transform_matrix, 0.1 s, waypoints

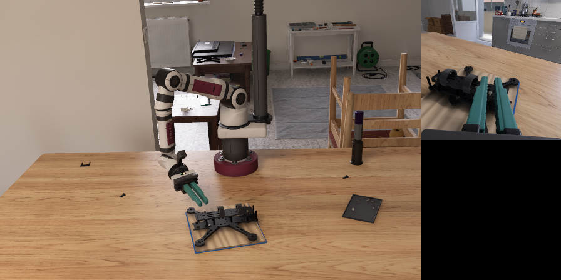R 410 -86 84, 81 55 -21, 55 -83 -5, 10. Camera 1703 94 830, -92 -10 -38, -9 99 -6
matrix: 0.198 0.555 0.808 0.410 0.077 -0.831 0.551 -0.086 0.977 -0.047 -0.207 0.084; gripper: 0.010

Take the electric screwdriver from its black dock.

matrix: 0.194 0.555 0.809 0.410 0.081 -0.831 0.551 -0.087 0.978 -0.041 -0.206 0.084
